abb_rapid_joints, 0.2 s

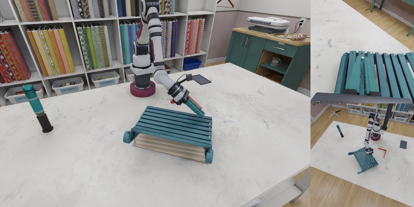R joints 7 37 118 98 47 11, 490 86 122, 59 54 -60, 71 -70 6, 6. Camera 926 -336 564, -75 35 -56, 42 91 0
MoveAbsJ [7.4,37.5,118.3,98.0,47.4,11.5], vmax, fine, tool0;
g_MoveTo 6.2;

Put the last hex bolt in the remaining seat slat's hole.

MoveAbsJ [6.9,37.6,117.7,98.2,47.0,12.1], vmax, fine, tool0;
g_MoveTo 0.0;
